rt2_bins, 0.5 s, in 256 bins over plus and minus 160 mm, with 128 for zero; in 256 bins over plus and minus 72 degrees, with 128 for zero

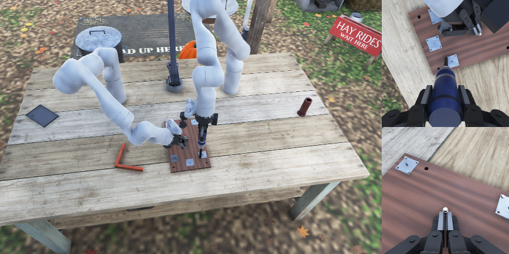R 427 1 809, -35 60 -72, 88 48 -3, 2. L 516 66 961, 1 1 -100, -96 29 -1, 34. Camera 1171 -114 1844, -61 12 -78, 15 99 3

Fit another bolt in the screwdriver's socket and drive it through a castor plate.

0 127 128 117 131 127 130 255 128 128 128 128 128 128 254
